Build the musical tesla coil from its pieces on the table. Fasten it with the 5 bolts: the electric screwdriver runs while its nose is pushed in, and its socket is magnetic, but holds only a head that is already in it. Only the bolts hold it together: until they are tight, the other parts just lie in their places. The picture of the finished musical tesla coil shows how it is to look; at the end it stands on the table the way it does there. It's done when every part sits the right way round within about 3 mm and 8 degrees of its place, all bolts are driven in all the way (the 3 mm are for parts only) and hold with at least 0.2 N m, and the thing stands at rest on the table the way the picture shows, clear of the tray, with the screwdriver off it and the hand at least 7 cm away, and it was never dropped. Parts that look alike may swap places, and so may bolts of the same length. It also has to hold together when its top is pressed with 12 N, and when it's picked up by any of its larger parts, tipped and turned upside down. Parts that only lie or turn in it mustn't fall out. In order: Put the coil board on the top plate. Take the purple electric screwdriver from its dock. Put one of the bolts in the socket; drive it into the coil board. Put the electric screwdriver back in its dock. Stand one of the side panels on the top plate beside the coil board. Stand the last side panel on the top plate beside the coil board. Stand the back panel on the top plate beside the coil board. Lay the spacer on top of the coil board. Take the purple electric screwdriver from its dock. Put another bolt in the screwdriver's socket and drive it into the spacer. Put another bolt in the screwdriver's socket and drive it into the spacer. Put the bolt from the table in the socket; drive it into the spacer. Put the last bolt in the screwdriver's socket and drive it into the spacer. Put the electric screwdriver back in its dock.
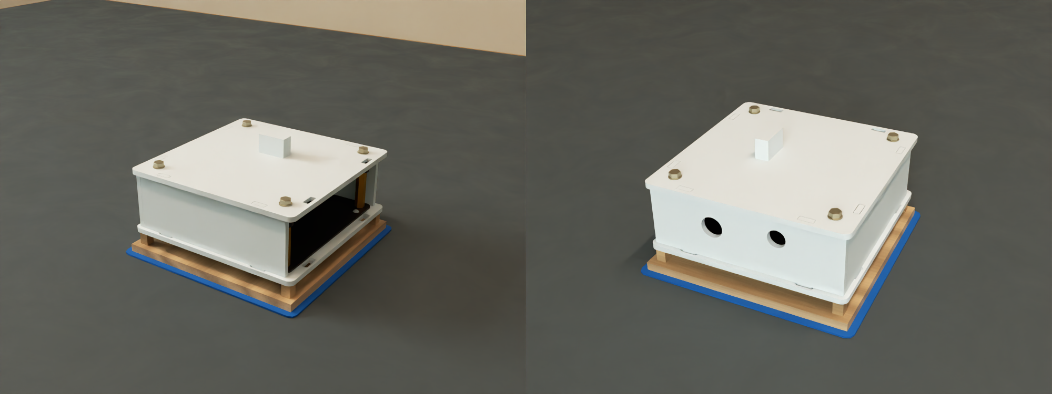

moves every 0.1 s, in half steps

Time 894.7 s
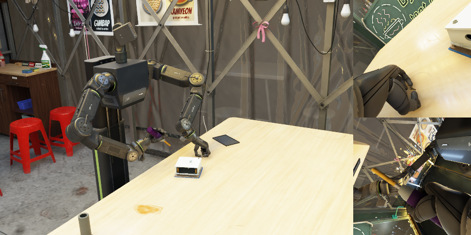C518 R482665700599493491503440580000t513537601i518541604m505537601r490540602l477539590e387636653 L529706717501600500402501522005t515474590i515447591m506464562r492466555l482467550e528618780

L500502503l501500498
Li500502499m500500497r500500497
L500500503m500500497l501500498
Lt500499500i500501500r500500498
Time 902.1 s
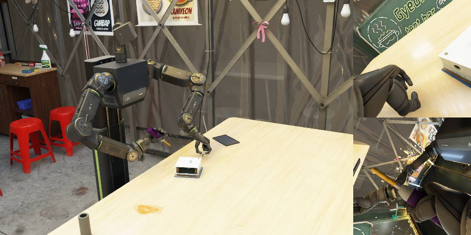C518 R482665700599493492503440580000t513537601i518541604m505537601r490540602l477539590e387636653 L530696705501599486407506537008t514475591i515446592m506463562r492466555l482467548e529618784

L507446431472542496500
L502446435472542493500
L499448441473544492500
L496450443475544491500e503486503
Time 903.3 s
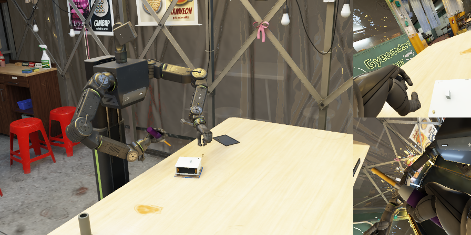C518 R482665700599493492503440580000t513537601i518541604m505537601r490540602l477539590e387636653 L527675680493590456458537583008t514475591i515446591m506463562r492466555l482468550e531612786

L482476487491546484500
L482480492492546483500
L482484498494546481500
L481490504494548481500
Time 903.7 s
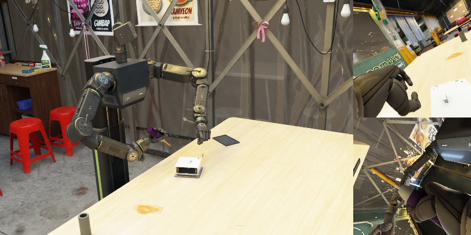C518 R482665699599493491503440580000t513537601i518541604m505537601r490540602l477539590e387636653 L524672678491589454480543588008t514475591i515446591m506463562r492466555l482468550e531612786

L483494508496548481500
L484500515499548482500
L485504519501546480500
L486510524503546480500
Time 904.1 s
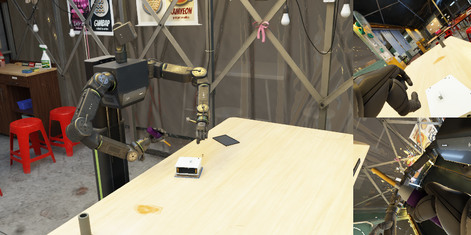C518 R482665700599493491503440580000t513537601i518541604m505537601r490540602l477539590e387636653 L522671679488589456508545589008t514475591i515446591m506463562r492466555l482468550e531611786

L489514529503546480500e500498497
L493518534506546480500
L496522539509546480500
L499524542509546480500
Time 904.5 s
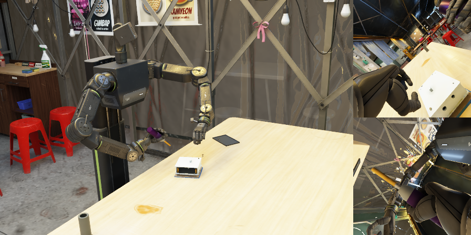C518 R482665700599493492503440580000t513537601i518541604m505537601r490540602l477539590e387636653 L520674684488591461538540583008t514475591i515446591m506463562r492466555l482468550e531610785

L500528550512546481500
L502532552513544482500
L505534555515544481500
L509538560518544481500
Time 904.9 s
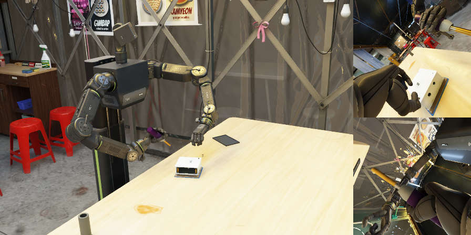C518 R482665700599493492503440580000t513537601i518541604m505537601r490540602l477539590e387636653 L521679692489595470561530573008t514475591i515446591m506463562r492466555l482468550e531609784

L513540564519544482500
L519544570522542482500
L522548573523542484500
L526548574526540484500
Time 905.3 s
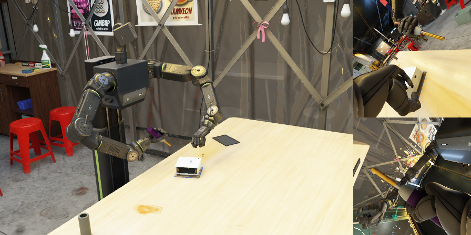C518 R482665700599493491503440580000t513537601i518541604m505537601r490540602l477539590e387636653 L524687702493598483579516559008t514475591i515446591m506463562r492466555l482468550e531608783

L529550575526538487500
L527544567524534488500
L519536553519526491500
L511526539514518492500
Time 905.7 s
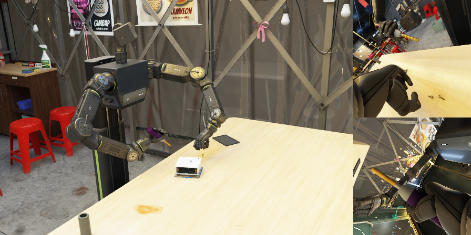C518 R482665700599493491503440580000t513537601i518541604m505537601r490540602l477539590e387636653 L528694713498600496590504544008t514475591i515446591m506463562r492466555l482468550e530610780

hold
hold
hold
hold
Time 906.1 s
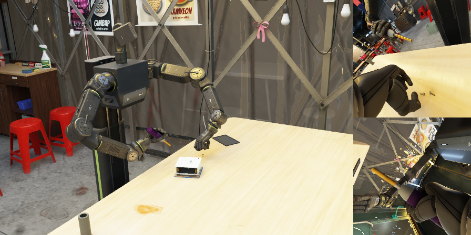C518 R482665700599493491503440580000t513537601i518541604m505537601r490540602l477539590e387636653 L529696716500600500592500540008t514475591i515446591m506463562r492466555l482468550e529610779

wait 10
L500500503
L500508503
L500516503
L500528503
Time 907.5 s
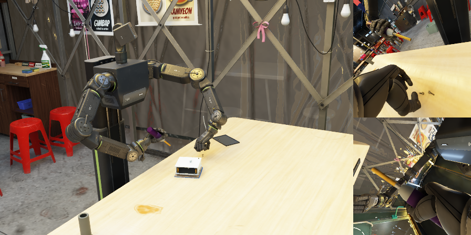C518 R482665700599493492503440580000t513537601i518541604m505537601r490540602l477539590e387636653 L529698716500600500592500540008t514475591i515446591m506463562r492466555l482468550e529611779

L501536504
L498538504
L500534503
L498526504
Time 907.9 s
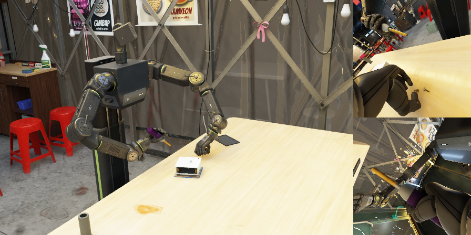C518 R482665700599493491503440580000t513537601i518541604m505537601r490540602l477539590e387636653 L529703716500600500592500540008t514475591i515446591m506463562r492466555l482468550e528616778

L500516503
hold
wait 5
L497500503
hold
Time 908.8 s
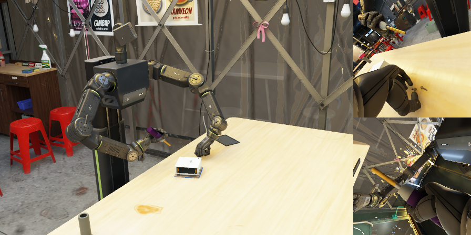C518 R482665700599493492503440580000t513537601i518541604m505537601r490540602l477539590e387636653 L529705716500600500592500540008t514475591i515446591m506463562r492466555l482468550e527618777

L497504503
L498504504
L500506503
L500508503
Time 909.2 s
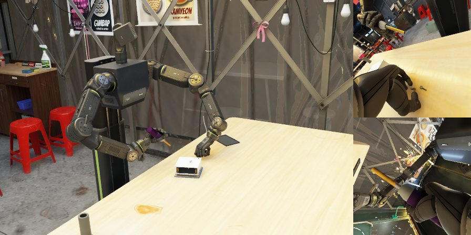C518 R482665700599493492503440580000t513537601i518541604m505537601r490540602l477539590e387636653 L529706716500600500592500540008t514475591i515446591m506463562r492466555l482468550e527618777

L499498501
hold
L500498503
hold
hold
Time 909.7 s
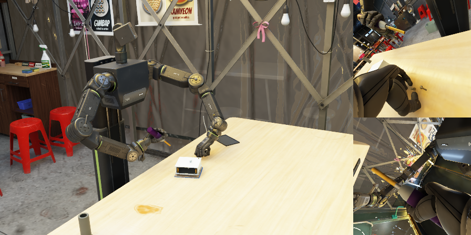C518 R482665700599493492503440580000t513537601i518541604m505537601r490540602l477539590e387636653 L529706716500600500592500540008t514476591i515446591m506463562r492466555l482468550e527618777

Li499499501
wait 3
Lt500499500i500501500
L497502503t500497499i500503499m500500499r500500499l501499499
Lt501495498i501504498m500500497r500500497l501500498
Ll501500498
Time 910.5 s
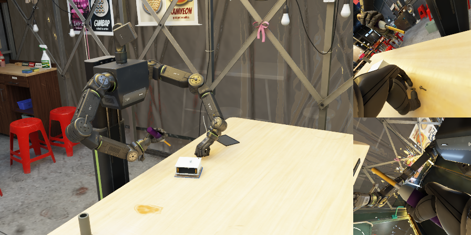C518 R482665699599493492503440580000t513537601i518541604m505537601r490540602l477539590e387636653 L529706716500600500592500540004t515472589i515449590m506463560r492466554l483467549e527619777

Lt500497499m500500497l500500498
Li500501500m500500497r500500498l500500498
Li500501500r500500498l500500498
Lt500499500i500502500m500500497r500500498l500500498
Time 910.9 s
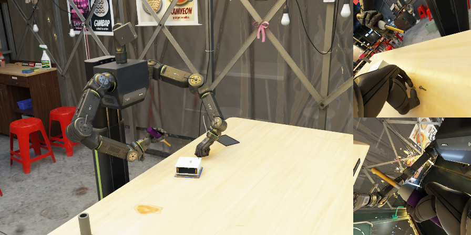C518 R482665700599493492503440580000t513537601i518541604m505537601r490540602l477539590e387636653 L529706716500600500592500540001t515470589i515450590m506463557r492466551l482467547e527619777

Lt500503502i500498502m499500505r500500502l500500502
hold
hold
L500500503i499498502m500500502r500500502
Li499498501l500500501
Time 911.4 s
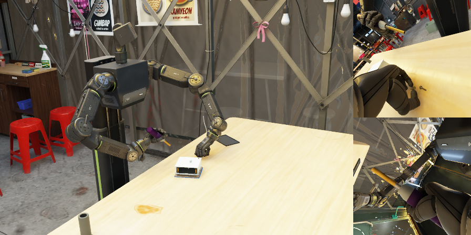C518 R482665700599493492503440580000t513537601i518541604m505537601r490540602l477539590e387636653 L529706716500600500592500540003t515472590i515449591m505463562r492467554l482467549e527618777

Lt500502500l500500501e497516506
Lt500499500i499500500r499500501
Lt500496499i500503499m500500499r499499500
Lt500495498i500504499m500500497r500500498l500500498
